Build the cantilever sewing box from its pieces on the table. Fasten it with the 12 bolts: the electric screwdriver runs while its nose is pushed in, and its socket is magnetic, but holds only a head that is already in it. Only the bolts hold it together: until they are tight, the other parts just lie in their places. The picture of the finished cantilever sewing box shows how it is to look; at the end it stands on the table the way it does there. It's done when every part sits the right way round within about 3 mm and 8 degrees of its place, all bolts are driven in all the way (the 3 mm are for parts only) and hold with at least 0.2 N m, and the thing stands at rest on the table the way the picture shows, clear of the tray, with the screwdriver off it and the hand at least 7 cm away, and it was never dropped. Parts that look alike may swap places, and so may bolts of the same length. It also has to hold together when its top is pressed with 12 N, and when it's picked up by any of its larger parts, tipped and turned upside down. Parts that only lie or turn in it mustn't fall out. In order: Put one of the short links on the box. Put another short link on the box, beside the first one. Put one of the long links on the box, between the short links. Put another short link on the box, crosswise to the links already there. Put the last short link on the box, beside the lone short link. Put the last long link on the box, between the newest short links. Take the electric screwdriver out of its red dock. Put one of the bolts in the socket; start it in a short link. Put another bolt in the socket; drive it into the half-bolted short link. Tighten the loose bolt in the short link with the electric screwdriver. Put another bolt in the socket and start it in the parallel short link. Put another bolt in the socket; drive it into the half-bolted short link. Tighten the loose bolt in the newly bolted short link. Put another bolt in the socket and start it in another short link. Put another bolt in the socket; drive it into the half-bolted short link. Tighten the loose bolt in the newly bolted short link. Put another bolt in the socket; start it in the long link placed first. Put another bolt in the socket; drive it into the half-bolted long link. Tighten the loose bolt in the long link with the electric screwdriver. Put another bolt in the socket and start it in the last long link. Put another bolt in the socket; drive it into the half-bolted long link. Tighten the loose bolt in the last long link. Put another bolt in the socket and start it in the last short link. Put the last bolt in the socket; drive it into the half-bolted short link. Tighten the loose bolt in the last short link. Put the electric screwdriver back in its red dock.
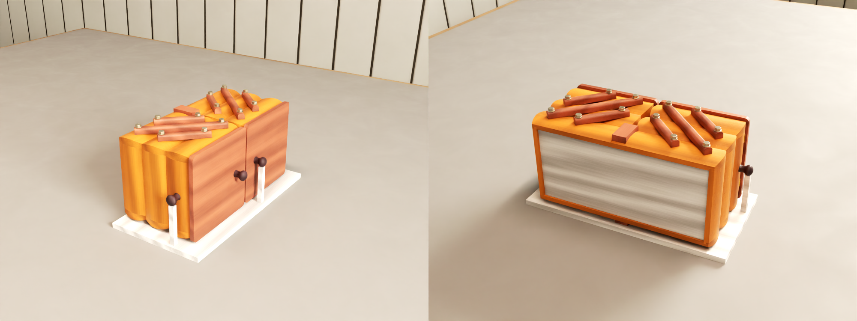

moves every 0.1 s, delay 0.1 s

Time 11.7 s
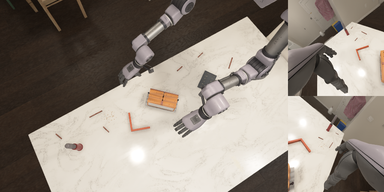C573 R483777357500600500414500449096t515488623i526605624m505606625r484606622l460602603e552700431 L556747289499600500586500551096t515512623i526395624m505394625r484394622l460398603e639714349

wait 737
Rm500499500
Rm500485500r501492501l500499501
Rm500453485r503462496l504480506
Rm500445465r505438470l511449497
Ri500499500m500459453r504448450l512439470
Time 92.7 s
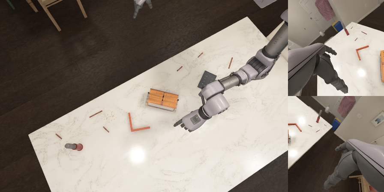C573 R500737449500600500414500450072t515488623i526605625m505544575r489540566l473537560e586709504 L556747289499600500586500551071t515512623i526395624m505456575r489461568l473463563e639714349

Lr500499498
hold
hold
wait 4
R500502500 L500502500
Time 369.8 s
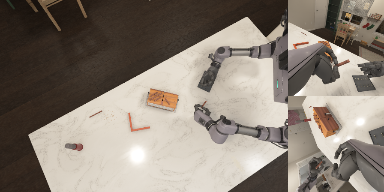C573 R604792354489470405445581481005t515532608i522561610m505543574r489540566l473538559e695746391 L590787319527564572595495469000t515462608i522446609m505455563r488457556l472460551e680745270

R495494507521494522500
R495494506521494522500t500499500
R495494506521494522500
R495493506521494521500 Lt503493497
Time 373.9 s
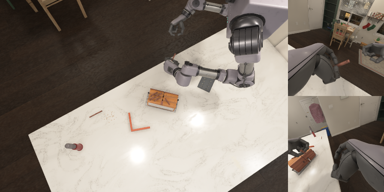C573 R555788443503564424400505500007t515530608i522562610m505543574r489540566l473538559e657745457 L547787399527564572595495469000t515462608i522446609m505455563r488457556l472460551e639745348

B512485500
B506493500
hold
hold
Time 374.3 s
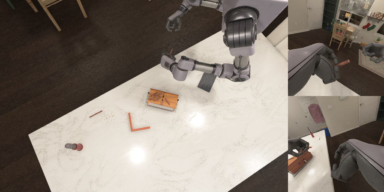C573 R552788449503564423400505500007t515530608i522562610m505543574r489540566l473538559e653745466 L544787405527564572595495469000t515462608i522446609m505455563r488457556l472460551e634745356

hold
hold
hold
hold
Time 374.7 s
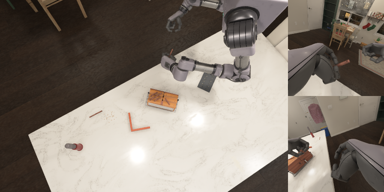C573 R552788449503564423400505500007t515530608i522562610m505543574r489540566l473538559e653745465 L544787405527564572595495469000t515462608i522446609m505455563r488457556l472460551e634745356

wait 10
R499499504501500500500 L500501496499499500500
R498497509503501500500 L501502491497496500500
R497495518507501500500 L503504482493493499500
R496492527511501499500 L506506473490489498500
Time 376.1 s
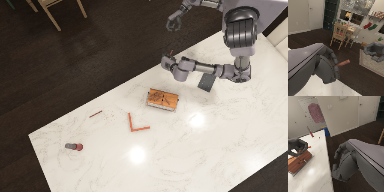C573 R552787451502566425400505501007t515530608i522562610m505543574r489540566l473538559e653745468 L544788402524566571596494472000t515462608i522446609m505455563r488457556l472460551e637744355

R493489533514502500500 L507507466487486498500
R491489536516503500500 L508508462485485498500
R492489538517503500500 L507510460484484498500
R492489539517502499500 L506511461484484498500t501493497
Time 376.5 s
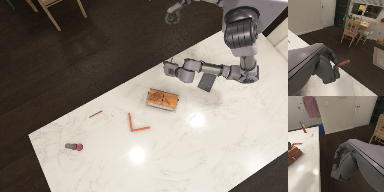C573 R549784466501580440400505506007t515530608i522562610m505543574r489540566l473538559e652745477 L547792388514578561599488493000t515462608i522446609m505455563r488457556l472460551e645738352

R493490538516502499500 L506511462485483498500
R491489537516503499500 L507510461484483498500
R491490537517503499500 L507510459483483497500
R490491536517502500500 L506509460484484497500
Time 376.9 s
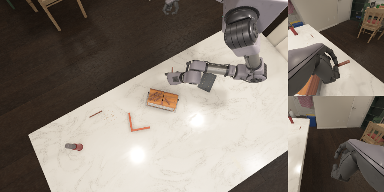C573 R546780483500592460401505510007t515530608i522562610m505543574r489540566l473538559e648745487 L549796371504589545597486519000t515462609i522446609m505455563r488457556l472460551e651734352

R489491537517502500500 L505509460484483498500
R489490537517503499500 L506509460484483498500
R489490537517503499500 L506510461483483498500i499508495
R489491535516502499500 L506510461483484498500
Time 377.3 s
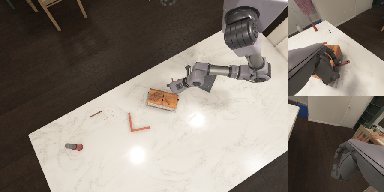C573 R541776499500598483401502515007t515530608i522562610m505543574r489540566l473538559e643746494 L551800353499597525589489544000t515462609i522446609m505455563r488457556l472460551e653732350

R492494528512501499500 L505511464485485498500t502493496
R495496520509501500500 L504512467486486498500
R498498512506501500500 L503513474489489498500
R500499506 L503514483493492499500
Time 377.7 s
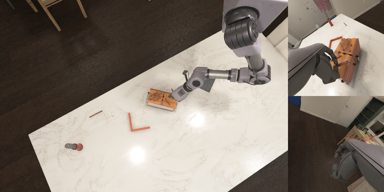C573 R538773510501600497401501516007t515530608i522562610m505543574r489540566l473538559e640746498 L552805339499600507579497561000t515463608i522446609m505455563r488457556l472460551e652733348

R500499502 L502512491496496499500
L501509497
L500505499
hold
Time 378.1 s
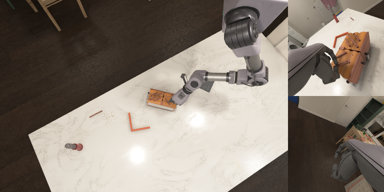C573 R538773511501600500401501517007t515530608i522562610m505543574r489540566l473538559e640745498 L553810334500600501575500566000t515463608i521446609m505455563r488457556l472460551e649734347

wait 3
Lt502492496
Li499507496
hold
hold
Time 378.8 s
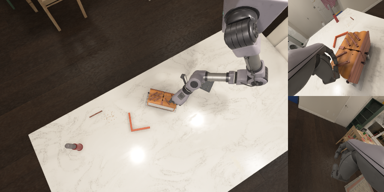C573 R538773511501600500401501517007t515530608i522562610m505543574r489540566l473538559e640745498 L553810334500600500575500566000t515463608i522446609m505455563r488457556l472460551e649735347

hold
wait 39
L499503500502499501500
L499506499504499503500
L498508499504499503500
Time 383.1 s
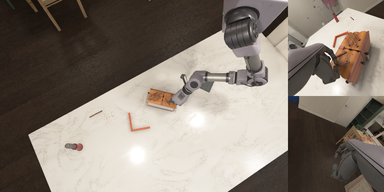C573 R538773511501600500401501517007t515530608i522562610m505543574r489540566l473538559e640745498 L553811334499600502574499567000t515463608i521446609m505455563r488457556l472460551e649735347

L499508500503500502500
L498506501
L499504500
L500502498
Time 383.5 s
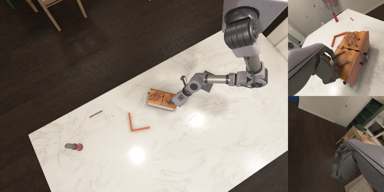C573 R538773511501600500401501517007t515530608i522562610m505543574r489540566l473538559e640745498 L552814335496600506574499567000t515463608i521446609m505455563r488457556l472460551e649734345

L500502498t502494497i500505497
Lt501498499i500502499
Lt500501500i500499500
hold
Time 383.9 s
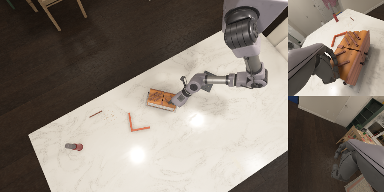C573 R538773511501600500401501517007t515530608i522562610m505543574r489540566l473538559e640745498 L552814334496600506574499567000t515463608i522446609m505455563r488457556l472460551e648735344

hold
hold
Lt500503500i500498500
Lt500504500i500497500
Li500497500m500500501r500500501
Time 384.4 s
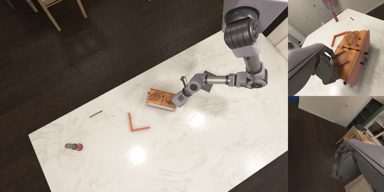C573 R538773511501600500401501517007t515530608i522562610m505543574r489540566l473538559e640745498 L552814334496600506574499567001t515466608i522443609m505455563r488457556l472460551e648735344

Lt500501500i500497500m500501505r500502505l500501504
Lm500500506r500501505l501503505
L500499500i500499501m500500506r500501505l501502506
L500498500m500500506r500501505l500501505
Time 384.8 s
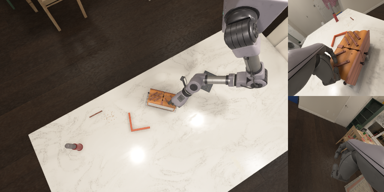C573 R538773511501600500401501517007t515530608i522562610m505543574r489540566l473538559e640745498 L552814334496600506574499567004t515467608i522441609m505456569r488459561l473462556e648735344

L500494500m500501505r500501505
L500490499t500501500i500499500l500500502
L501483497
L503479495i500498500
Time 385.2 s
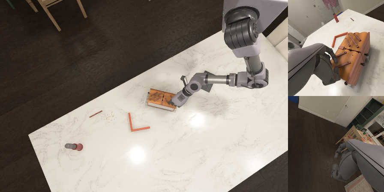C573 R538773511501600500401501517007t515530608i522562610m505543574r489540566l473538559e640745498 L552810334496600506574499567004t515467608i522440610m505457574r489460566l473462559e650733343

L504480493t500501500
L503486494
L501492496
hold
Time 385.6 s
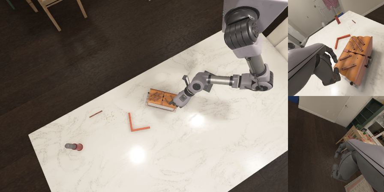C573 R538773511501600500401501517007t515530608i522562610m505543574r489540566l473538559e640745498 L554804331496600506574499567006t515468608i522439610m505457574r489460566l473462559e652730339

hold
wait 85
R500501500500501500500
R501504501500504500500
R501508502500508500500
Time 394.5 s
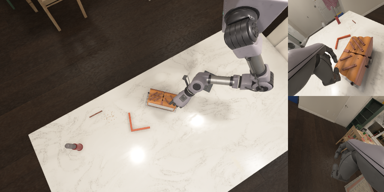C573 R538773511501600500402501518007t515530608i522562610m505543574r489540566l473538559e640746497 L554804331496600506574499567006t515468608i522439610m505457574r489460566l473462559e652730338

R503514502500515500500
R505519503500521500500
R507523503500525500500
R508526504500528500500
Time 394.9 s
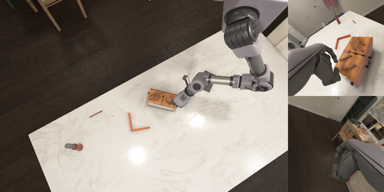C573 R540779513500600499408501540007t515530608i522562610m505543574r489540566l473538559e639749484 L554804331496600506574499567006t515468608i522439610m505457574r489460566l473462559e652730338

R507526504501529500500
R507525504501529500500
R506525505501529500500
R507526505501529500500
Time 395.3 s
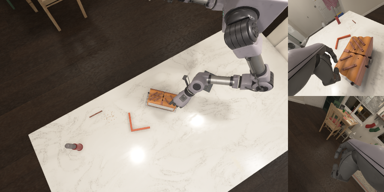C573 R542789514500600499429501570007t515530608i522562610m505543574r489540566l473538559e637750473 L554804331496600506574499567006t515468608i522439610m505457574r489460566l473462559e652730338

R507527505501529499500
R506527505500529499500
R505527506500529500500
R506526505501529500500
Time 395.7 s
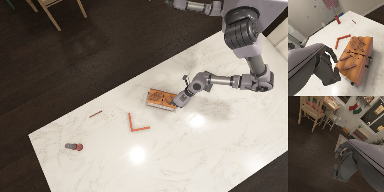C573 R545800516500600499463501593007t515530608i522562610m505543574r489540566l473538559e632751467 L554804331496600506574499567006t515468608i522439610m505457574r489460566l473462559e652730338

R507525504501529500500
R507525503500530500500
R507524504500529500500
R507524504500528499500
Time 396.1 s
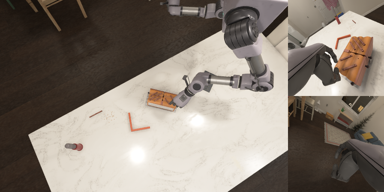C573 R548811518499600500510500600007t515530608i522562610m505543574r489540566l473538559e622753467 L554804331496600506574499567006t515468608i522439610m505457574r489460566l473462559e652730338

R507525504500528499500
R506525504500528500500
R506523504500527500500
R506518504500523500500
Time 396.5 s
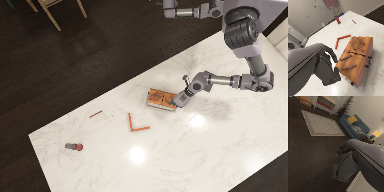C573 R551821519500600500544500590007t515530608i522562610m505543574r489540566l473538559e614753470 L554804331496600506574499567006t515468608i522439610m505457574r489460566l473462559e652730338

R504514504500517499500
R503510503500511499500
R501505501
R501502500500502500500
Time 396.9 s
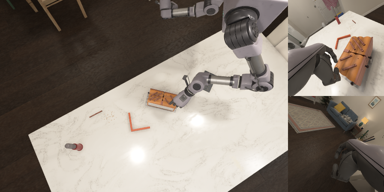C573 R553827521500600501566499575007t515530608i522562610m505543574r489540566l473538559e607752473 L553804331496600506574499567006t515468608i522439610m505457574r489460566l473462559e652730338

hold
hold
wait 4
B501501501
B504503507
